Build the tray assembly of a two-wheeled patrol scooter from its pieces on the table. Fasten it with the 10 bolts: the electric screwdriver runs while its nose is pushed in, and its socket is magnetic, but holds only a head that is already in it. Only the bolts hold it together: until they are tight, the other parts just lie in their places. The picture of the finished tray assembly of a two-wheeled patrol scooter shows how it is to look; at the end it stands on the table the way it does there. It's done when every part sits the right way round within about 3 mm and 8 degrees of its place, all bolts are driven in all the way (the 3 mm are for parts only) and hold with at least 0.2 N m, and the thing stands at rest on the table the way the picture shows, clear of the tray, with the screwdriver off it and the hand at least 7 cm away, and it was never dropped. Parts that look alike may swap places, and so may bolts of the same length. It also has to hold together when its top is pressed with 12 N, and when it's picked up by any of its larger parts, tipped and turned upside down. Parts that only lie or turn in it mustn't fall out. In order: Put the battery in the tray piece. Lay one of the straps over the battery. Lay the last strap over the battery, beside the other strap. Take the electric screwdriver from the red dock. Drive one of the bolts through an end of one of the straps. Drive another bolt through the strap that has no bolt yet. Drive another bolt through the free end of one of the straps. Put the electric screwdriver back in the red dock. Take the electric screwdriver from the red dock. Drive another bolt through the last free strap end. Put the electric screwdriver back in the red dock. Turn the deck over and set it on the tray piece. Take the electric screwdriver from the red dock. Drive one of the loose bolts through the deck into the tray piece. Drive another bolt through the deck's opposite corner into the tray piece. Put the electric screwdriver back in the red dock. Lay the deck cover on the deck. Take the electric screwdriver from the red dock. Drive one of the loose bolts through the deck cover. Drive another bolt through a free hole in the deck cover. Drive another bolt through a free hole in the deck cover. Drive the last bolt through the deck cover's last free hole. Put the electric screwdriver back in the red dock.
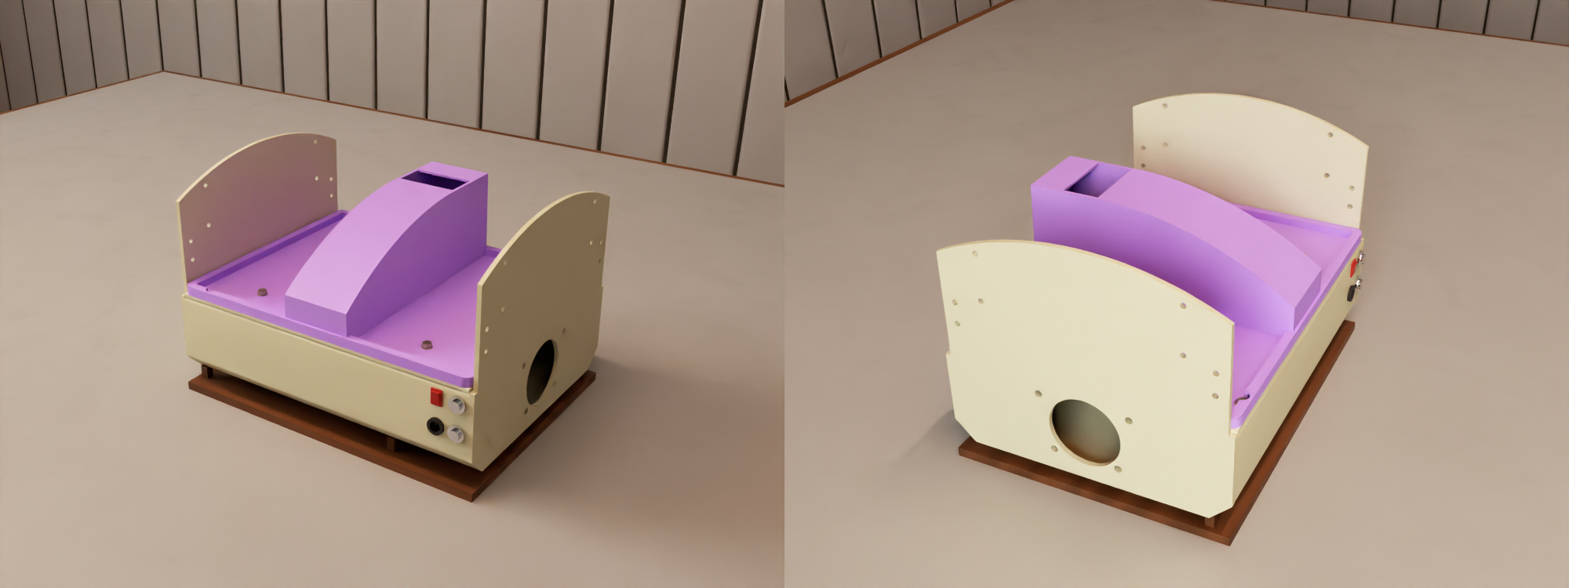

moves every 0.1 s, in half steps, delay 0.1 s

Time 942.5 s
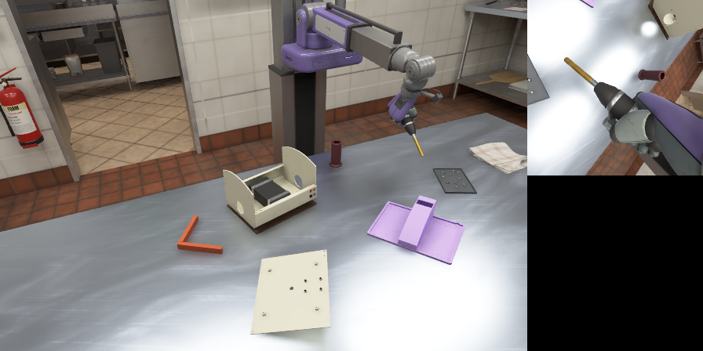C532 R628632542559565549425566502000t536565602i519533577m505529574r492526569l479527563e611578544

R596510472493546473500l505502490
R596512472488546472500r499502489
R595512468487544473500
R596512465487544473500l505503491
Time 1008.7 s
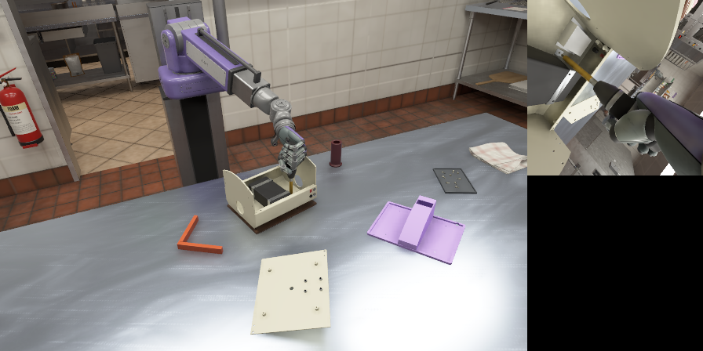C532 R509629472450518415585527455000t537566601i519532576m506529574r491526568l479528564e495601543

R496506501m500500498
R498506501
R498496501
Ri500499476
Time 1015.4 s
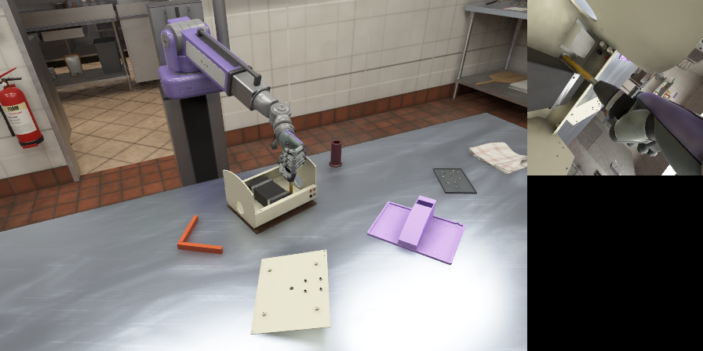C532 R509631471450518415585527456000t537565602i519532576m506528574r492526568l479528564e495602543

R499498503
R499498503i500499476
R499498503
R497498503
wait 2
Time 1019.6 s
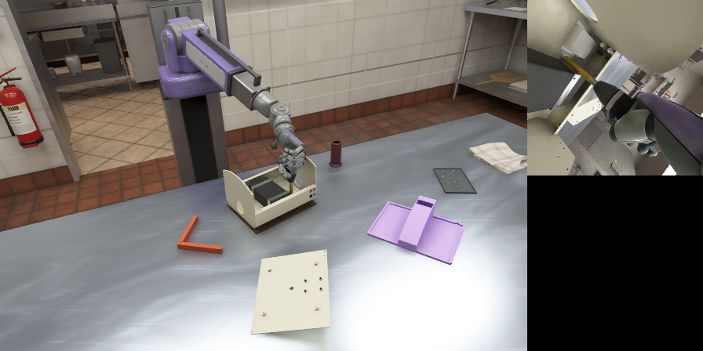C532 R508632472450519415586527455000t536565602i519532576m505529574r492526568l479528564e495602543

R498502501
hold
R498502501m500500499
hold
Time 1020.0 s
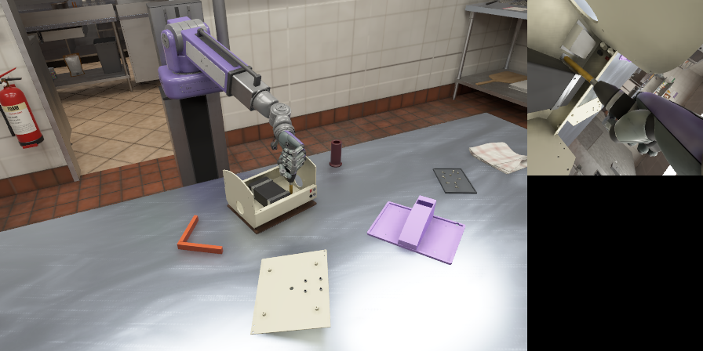C532 R508632471450519415586527456000t536565602i519532576m505529574r492526568l479528564e495602543

hold
R498502501
hold
R498502501m500499498
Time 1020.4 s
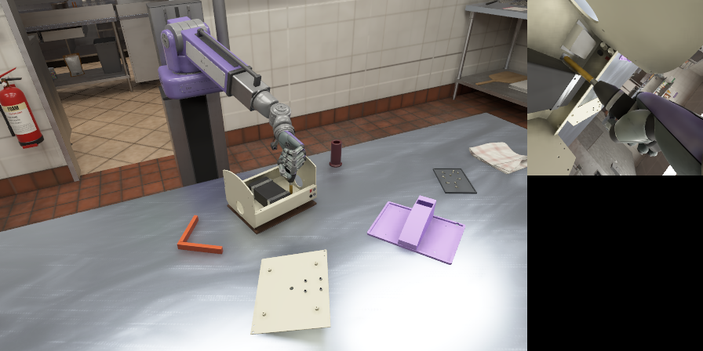C532 R508632471450519415586527456000t536565602i519532576m505529574r492526568l479528564e495603543

Rl504501494
R498502501
hold
R498502501
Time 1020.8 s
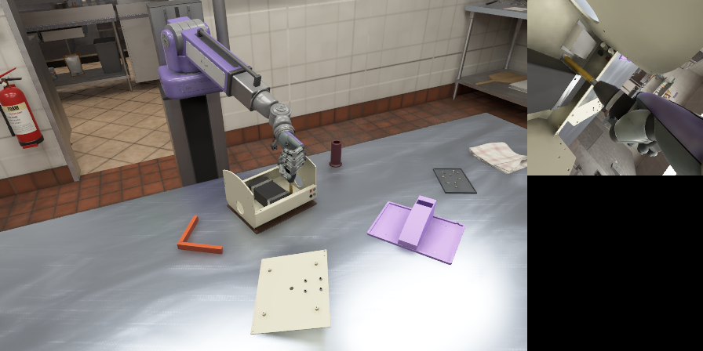C532 R508632471450519415586526456000t536565602i519532576m505529574r492526568l479528564e495603543

Rm500500499
R498502501
hold
hold
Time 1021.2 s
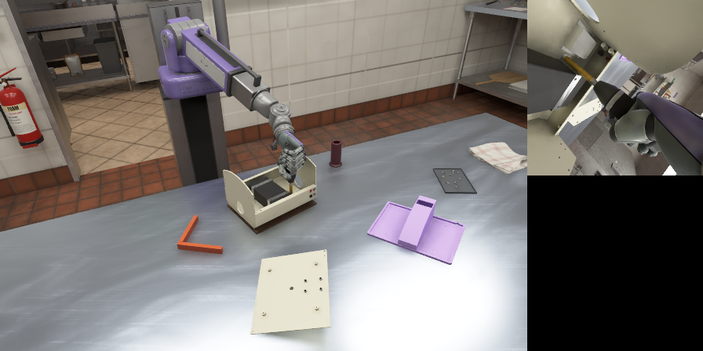C532 R508632471450519415586526456000t536565602i519532576m505529574r492526568l479528564e495603543

hold
hold
hold
hold
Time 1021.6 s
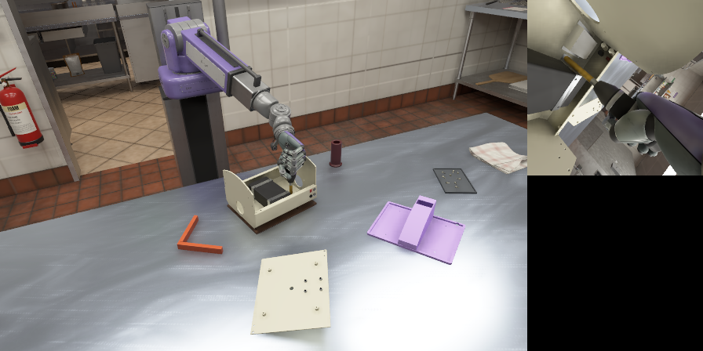C532 R508632471450519415586526456000t536565602i519532576m505529574r492526568l479528564e495603543

hold
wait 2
R498502501
hold
Rl504501495
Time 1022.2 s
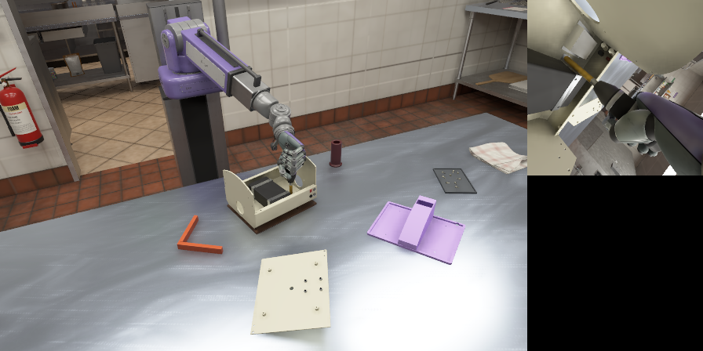C532 R508632471450519415586526455000t536565602i519532576m505529574r492526568l479528564e495603543

R500502500
hold
R498502501
R498502501
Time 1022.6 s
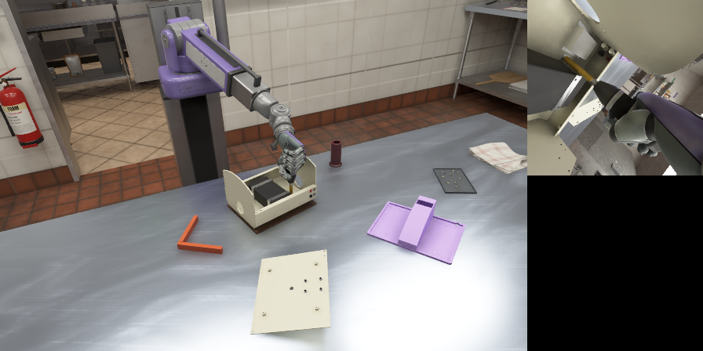C532 R508632471450519415586527456000t536565602i519532576m505529574r492526568l479528564e495603543

Rm501500499
R498502501
hold
R498504501
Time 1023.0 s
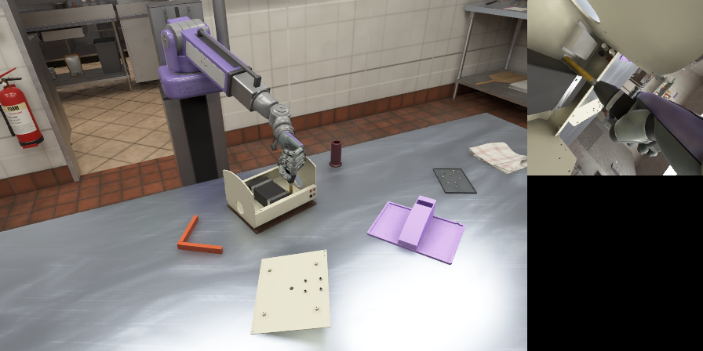C532 R508633471450519415586527456000t536565602i519532576m506529574r492526568l479528564e495603543

hold
R498502501
Rm500500498
hold
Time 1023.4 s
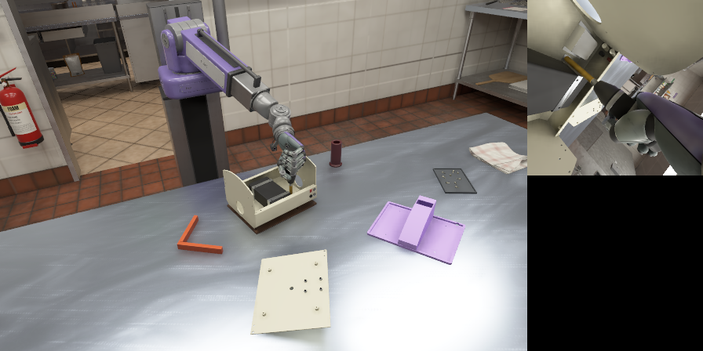C532 R508633471451519415586526456000t536565602i519532576m506529574r492526568l479528564e494603543

Rm499500498
Ri501499476
R500504500
hold
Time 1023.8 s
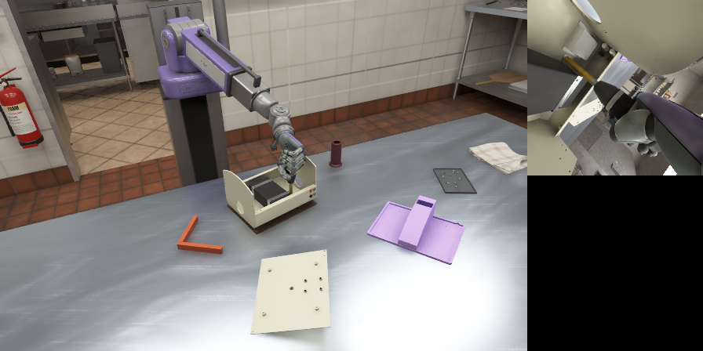C532 R508633471450519415586526456000t536565602i519532576m505529574r492526568l479528564e495603542

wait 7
Rm501500499
hold
Ri500499476
hold
hold
hold
hold
Rm500500498
hold
Rm499500498
Rr500503487
hold
hold
hold
hold
hold
hold
Rm501500499
hold
hold
hold
hold
hold
Rt498508495
hold
Rr501502487
hold
Rm499500498
hold
Rl504502494
Rr500502487
hold
hold
hold
Rm501500499
hold
hold
hold
hold
R498498501l504501495
R498496501
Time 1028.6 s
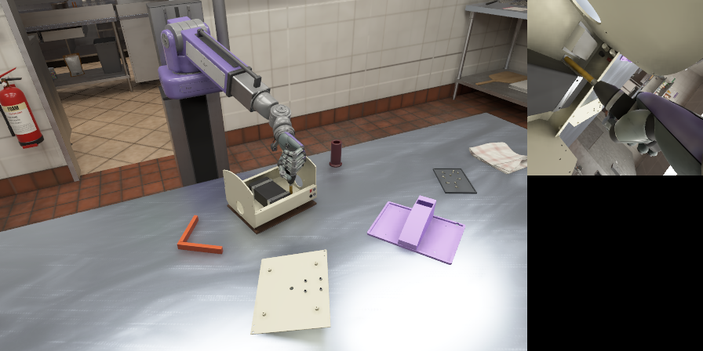C532 R508633471450519415586527456000t537565602i519532576m506529574r492526568l479528564e495603542

R499490503i501499476
R499486503
R501478504
R504468505
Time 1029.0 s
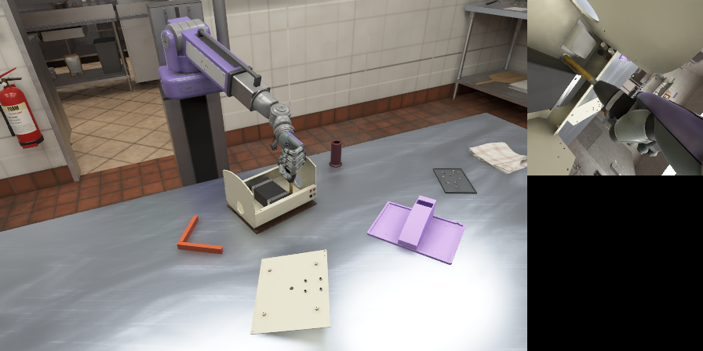C532 R509631472450518415585527455000t537565602i519532576m506529574r492526568l479528564e495602543

R507460508m499500498
R509450508
R506436506
R502426506i500499476
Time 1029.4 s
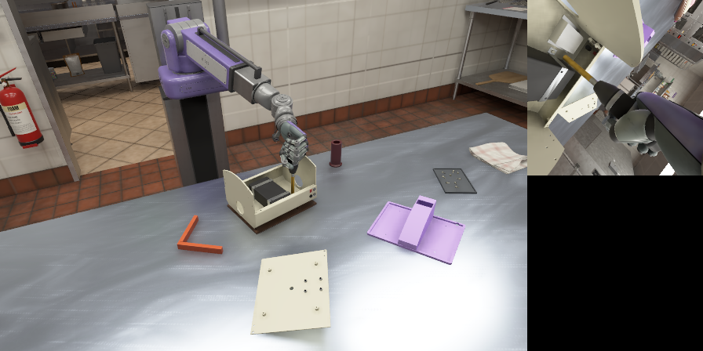C532 R510621473450518415585527455000t537565602i519532576m505529574r492526568l479528564e496594544

R497424503503502495500
R489428499504504488500t497508495
R477442495507510477500
R468454494509514465500
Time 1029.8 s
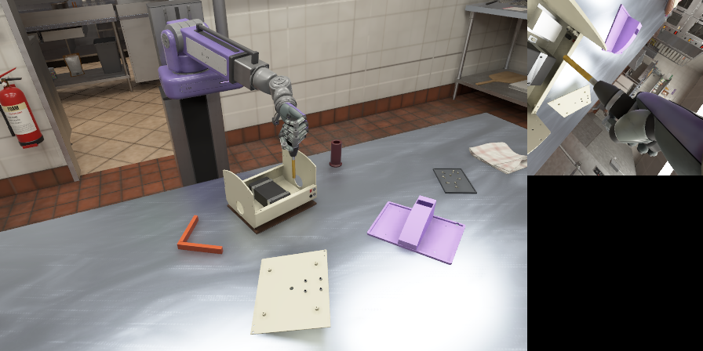C532 R509608473449524417586521453000t537565602i519532576m505529574r492526568l479528564e494582544

R461468492512520454500m501500499
R460480495514522447500r499502487
R459492497517524444500
R464498500519524445500
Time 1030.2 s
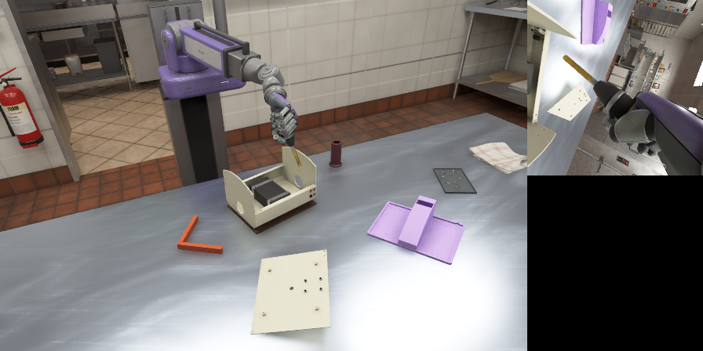C532 R502605472451549428581497442000t537565602i519532576m506529574r491526568l479528564e487575542

R467506503521524444500
R475514506521524444500l504500494
R482520510521524444500i500499476r500502487
R489524512522522446500
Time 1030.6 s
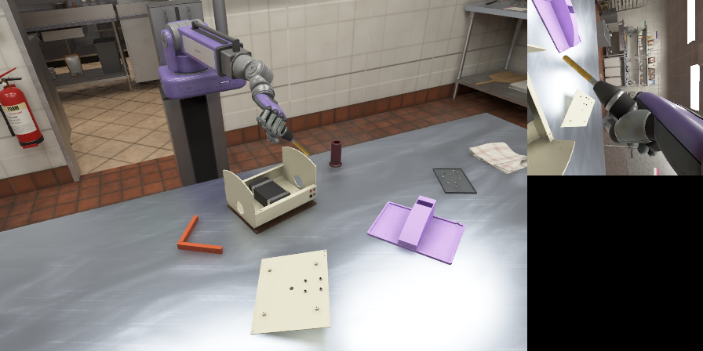C532 R498609473464575444566477428000t537565602i519532576m506529574r491526568l479528564e481573540

R496526514523522450500
R501526516522520452500
R508524516523518454500m499499498l504501495
R513524519521518457500
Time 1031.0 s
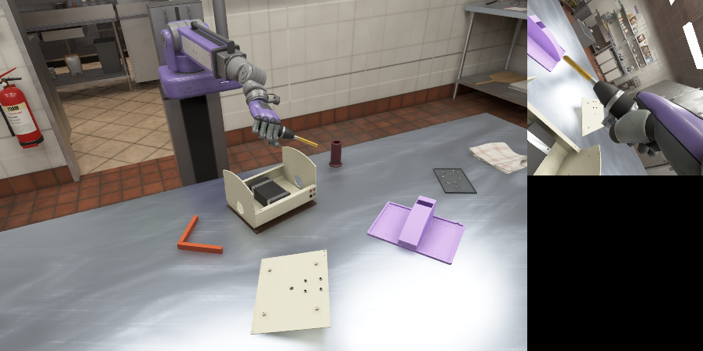C532 R499615477486591460545470416000t537565602i519532576m506529574r491526568l479528564e477574539

R518522521521516461500r501502487
R523522524521516461500
R525520525522516459500
R531518528524516458500m500500499
